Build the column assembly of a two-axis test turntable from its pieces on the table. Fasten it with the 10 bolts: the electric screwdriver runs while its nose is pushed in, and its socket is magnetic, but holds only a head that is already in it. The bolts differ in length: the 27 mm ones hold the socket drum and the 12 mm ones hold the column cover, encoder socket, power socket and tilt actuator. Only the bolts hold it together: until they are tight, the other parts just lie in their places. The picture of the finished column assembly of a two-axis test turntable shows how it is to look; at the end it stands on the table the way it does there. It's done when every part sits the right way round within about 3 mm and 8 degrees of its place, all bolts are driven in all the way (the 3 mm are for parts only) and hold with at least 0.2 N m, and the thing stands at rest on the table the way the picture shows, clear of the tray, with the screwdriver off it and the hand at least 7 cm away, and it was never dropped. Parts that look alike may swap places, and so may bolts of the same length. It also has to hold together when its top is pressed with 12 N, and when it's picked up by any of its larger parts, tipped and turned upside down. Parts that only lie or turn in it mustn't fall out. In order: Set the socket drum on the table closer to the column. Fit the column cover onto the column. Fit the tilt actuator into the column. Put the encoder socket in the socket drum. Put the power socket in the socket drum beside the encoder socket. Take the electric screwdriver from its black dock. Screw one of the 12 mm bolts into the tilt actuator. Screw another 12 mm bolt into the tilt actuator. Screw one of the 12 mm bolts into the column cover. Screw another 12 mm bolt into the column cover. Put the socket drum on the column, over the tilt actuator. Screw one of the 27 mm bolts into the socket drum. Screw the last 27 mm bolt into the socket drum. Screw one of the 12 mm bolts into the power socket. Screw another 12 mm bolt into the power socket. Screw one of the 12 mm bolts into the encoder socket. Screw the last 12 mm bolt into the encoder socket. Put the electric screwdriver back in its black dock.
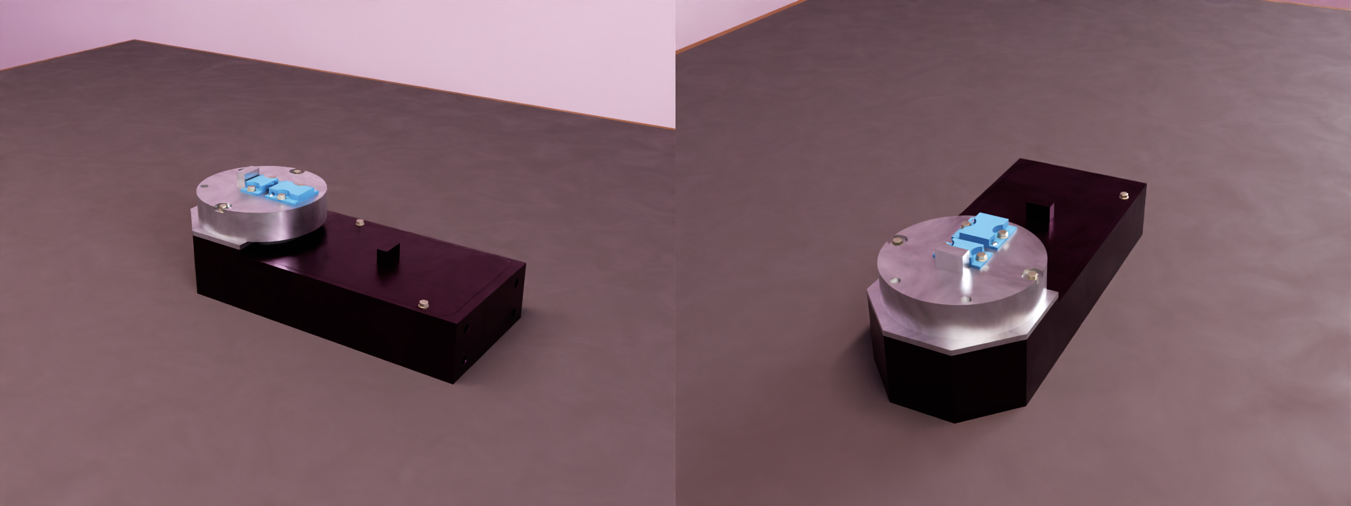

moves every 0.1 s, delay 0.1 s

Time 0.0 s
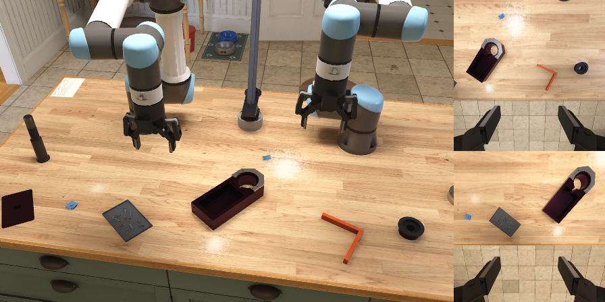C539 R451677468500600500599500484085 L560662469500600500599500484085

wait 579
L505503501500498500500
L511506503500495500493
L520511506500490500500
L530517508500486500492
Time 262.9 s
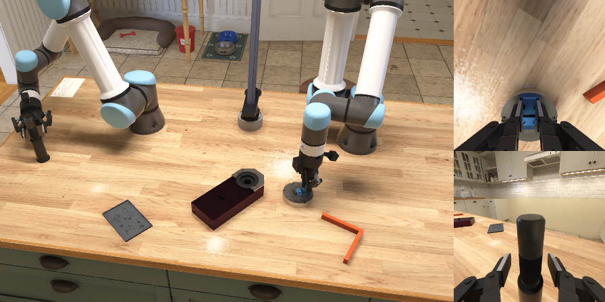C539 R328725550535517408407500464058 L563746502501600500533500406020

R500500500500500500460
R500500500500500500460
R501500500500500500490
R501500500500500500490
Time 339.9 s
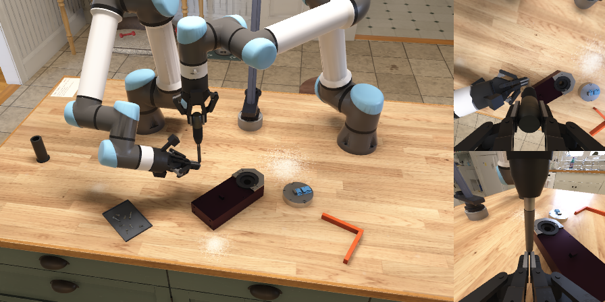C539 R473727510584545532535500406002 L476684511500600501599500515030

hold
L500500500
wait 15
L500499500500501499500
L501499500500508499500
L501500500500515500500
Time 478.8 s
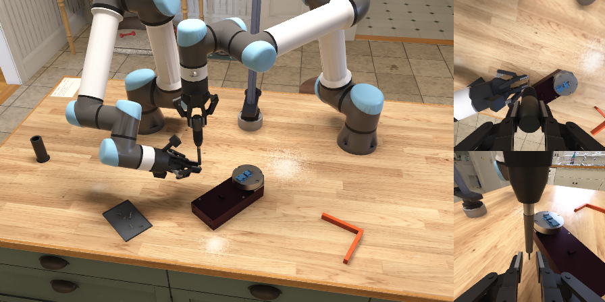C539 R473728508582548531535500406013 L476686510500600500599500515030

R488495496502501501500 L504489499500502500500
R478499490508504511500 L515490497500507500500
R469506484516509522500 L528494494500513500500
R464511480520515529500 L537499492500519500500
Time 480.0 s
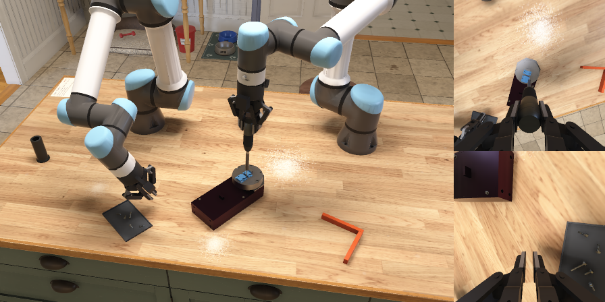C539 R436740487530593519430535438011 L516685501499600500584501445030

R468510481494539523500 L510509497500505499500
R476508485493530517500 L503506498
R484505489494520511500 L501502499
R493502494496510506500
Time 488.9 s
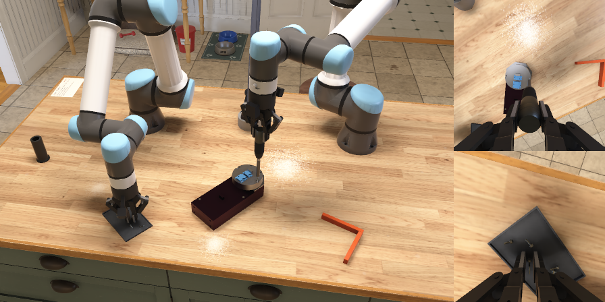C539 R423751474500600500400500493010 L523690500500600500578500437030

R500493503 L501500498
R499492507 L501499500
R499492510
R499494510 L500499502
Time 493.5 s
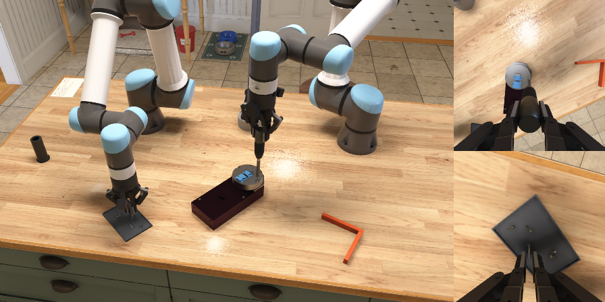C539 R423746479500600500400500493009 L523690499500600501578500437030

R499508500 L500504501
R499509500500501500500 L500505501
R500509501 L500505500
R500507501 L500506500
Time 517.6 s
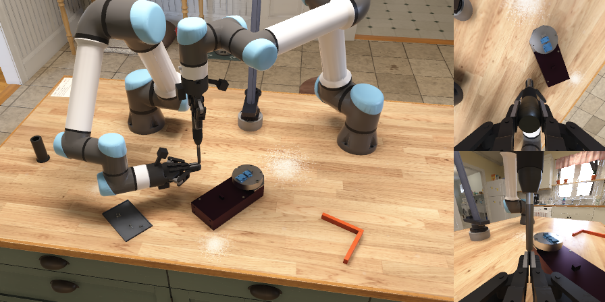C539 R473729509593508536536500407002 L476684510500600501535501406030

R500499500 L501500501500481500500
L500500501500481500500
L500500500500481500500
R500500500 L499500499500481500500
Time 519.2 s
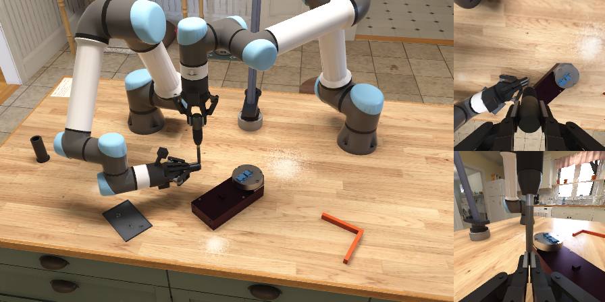C539 R473728509593508536536501407002 L476685510499600501600501497030

L500499499499482500500
L500500499500488500500
L500500499499499500500
L500499500499503499500
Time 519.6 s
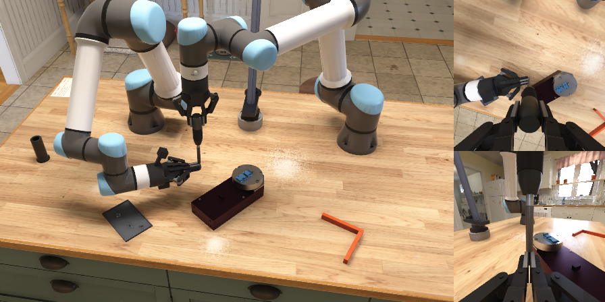C539 R473728509593508536536501407002 L476685510499600501598501517030

hold
L501500500499501500500
hold
hold
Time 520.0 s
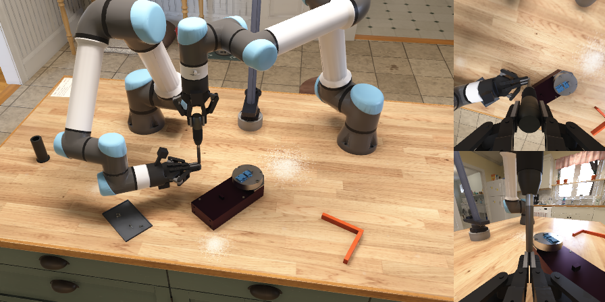C539 R473728509593508536536501407002 L476685510499600500599501514030

hold
hold
hold
hold
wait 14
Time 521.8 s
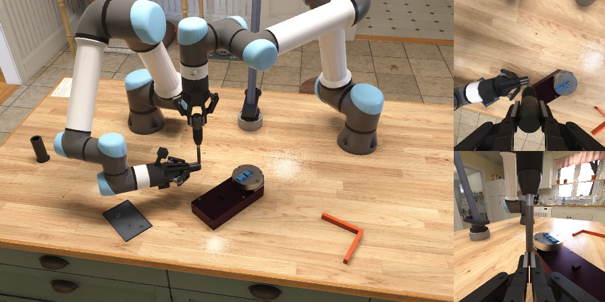C539 R473728509593508536536501407002 L476685510499600500599501514030

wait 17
R500500500500500500514
R500500500500500500504
hold
hold
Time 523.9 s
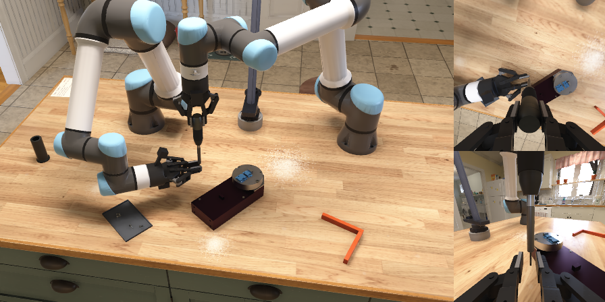C539 R473728509593508536536501407010 L476685510499600500599501514030

hold
R496500498 L500495500
R490499495499500500500 L502490500500501500500
R483502489490495501503 L510490501500507500500
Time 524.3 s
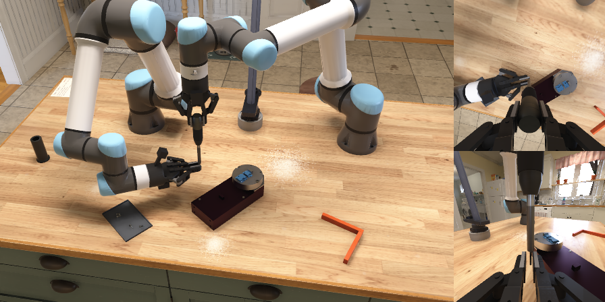C539 R473728509593508536536501407010 L476684510499600500599501514030

R477507483477488503503 L520495504500515500500
R473510479468482504497 L531499506500523500500
R472510477464479505500 L539501507500528499500
R472511474463477506500 L543501508500531499500
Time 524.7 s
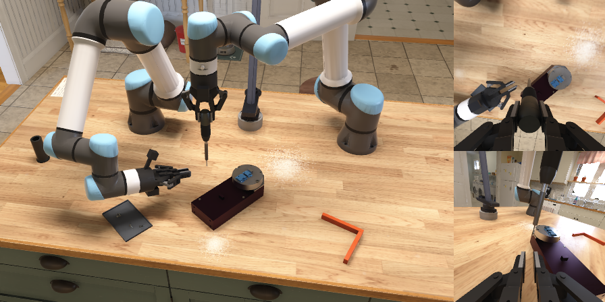C539 R463731502586523545550475417005 L485682511499600500600501493030

R473511472464476507500 L543500509500532499500
R474511473465475509500 L537502508500528499500
R474511474466475510500 L530506505500523499500
R473511473467475511500 L519509503500515499500
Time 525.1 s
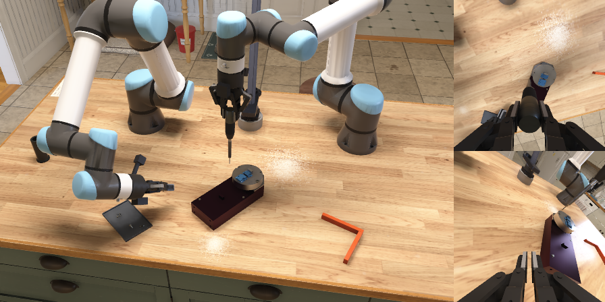C539 R451736490564557550576447463006 L503683515499600500586501449030

R473511473468475513500 L508510501500507499500
R472512473469475515500 L502508501
R470514474470475516500
R471513476473477517500
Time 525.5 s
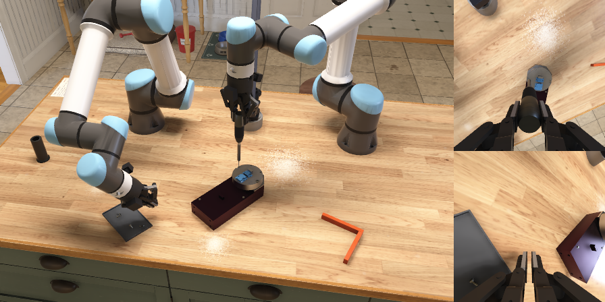C539 R439741478535587534588457520006 L508687516500600500577500436030

R472511476474478518500
R479508480479483516500
R487506487486489511500
R493503493492495507500
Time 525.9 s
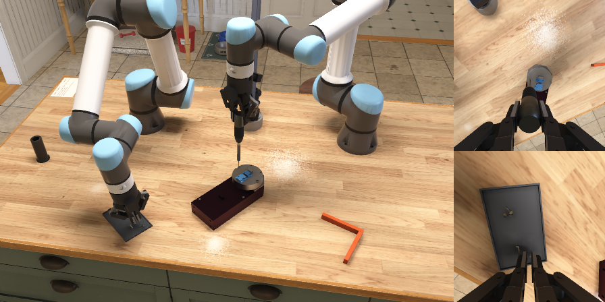C539 R427746468506600507582491557006 L508687516500600500577500436030

hold
hold
R500500500
hold
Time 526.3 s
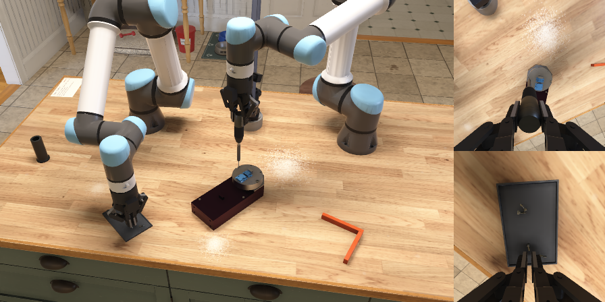C539 R425746467500600500580500561006 L508687516500600500577500436030

hold
hold
R500500500500499500500
hold
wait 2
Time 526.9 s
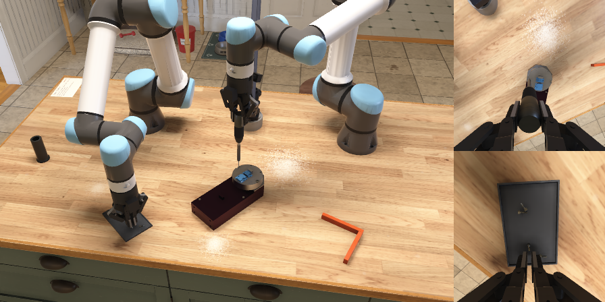C539 R425746466500600500579500561006 L508687516500600500577500436030

hold
hold
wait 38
R500504500 L500501500
R500508500 L499503499
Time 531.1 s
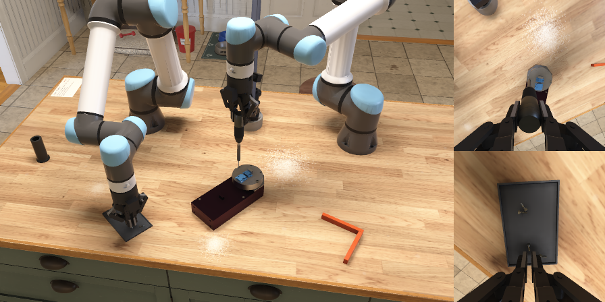C539 R425747466500600500579500561006 L508687516500600500577500436030

R500509500 L499503499
R500509500 L500502500
R500507500 L500502500
R500506500 L499502500
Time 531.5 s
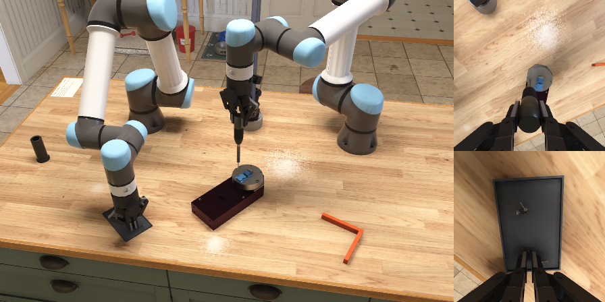C539 R425751466500600500579500561006 L508689516500600500577500436030

R499504500
R499502501500500500495 L500500500
hold
L501500500
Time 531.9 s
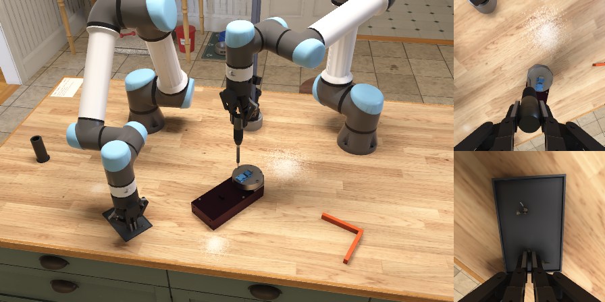C539 R425751466500600500579500561002 L507689516500600500577500436030

R500500500 L501500501
L500500502
R500503500 L499500501
R500502500 L498500499
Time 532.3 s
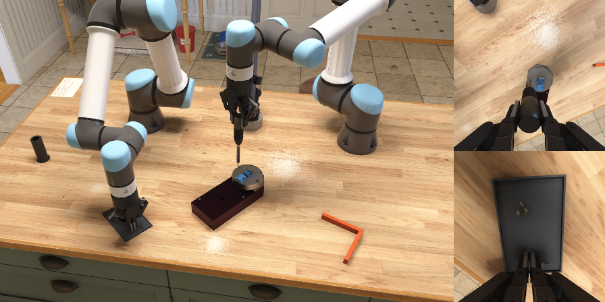C539 R425751466500600500579500561002 L508689516500600500577500436030

R500499500 L499500498
R500494501 L501499498
R500489500 L502499499
R500487500 L502499501
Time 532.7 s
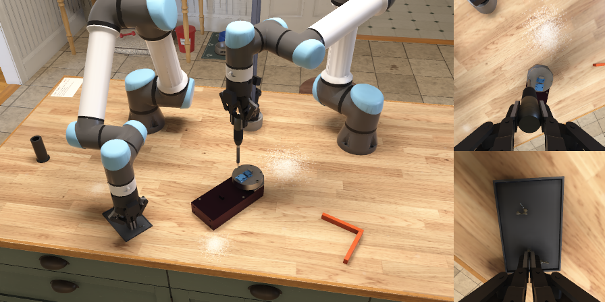C539 R425749467500600500579500561002 L508690516500600500577500436030

R500491500 L501499503
L499499503
L498500500
L497500498
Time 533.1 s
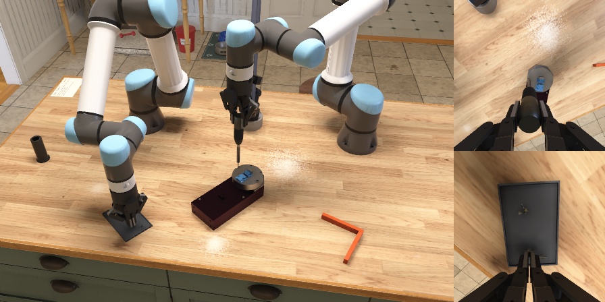C539 R425747467500600500579500561002 L508690516500600500577500436030

L499500498
L501500499
L502500500
hold
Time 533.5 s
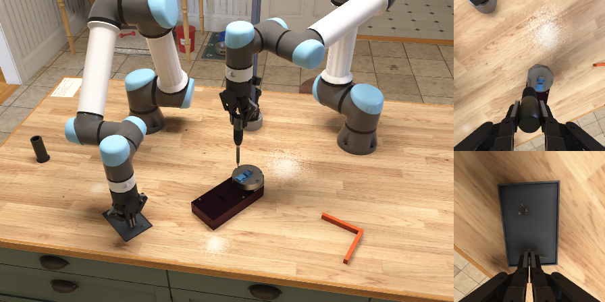C539 R425747467500600500579500561002 L507690516500600500577500436030

hold
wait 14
R501498501 L500501500
R503493503502502498500 L500503500
R508490508506507494500 L500504500
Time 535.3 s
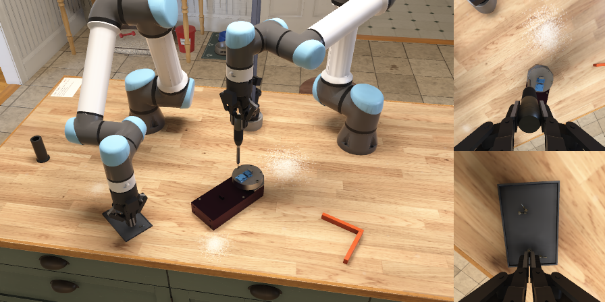C539 R425746467500600500579500561002 L508690516500600500577500436030

R516490516514515488500 L500505500
R524489523521522484500 L500505500
R528488526526526483500 L500505500
R530487528528528483500 L500505500
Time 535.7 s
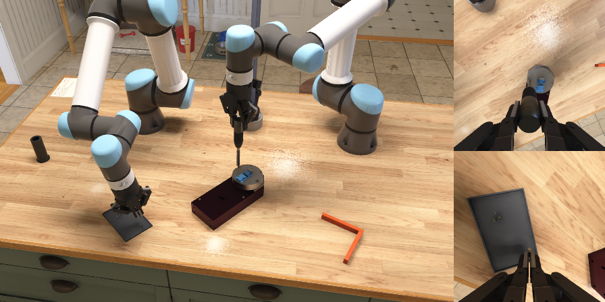C539 R432742473517597516588478541002 L508693516500600500577500436030

R530488528529528484500 L500505500
R529488528531528486500 L500504501
R528489527533528487500 L500503501
R529489527534528488500 L501505500
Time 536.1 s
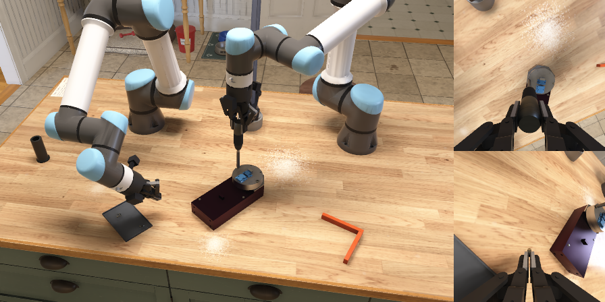C539 R445736486549577540587452487002 L507695516500600500577500436030

R528489526535527490500 L501505500
R529490526537527491500 L500505500
R529490526538527492500
R529491525537524493500
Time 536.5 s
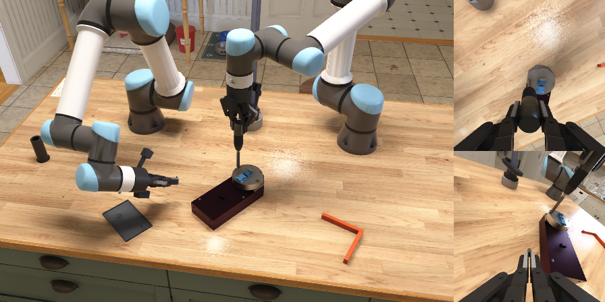C539 R457732498576545546563464432002 L508695516500600500577500436030

R527492522530519495500 L500504499
R524495518522513496500
R519497512511507498500
R513499507504503499500
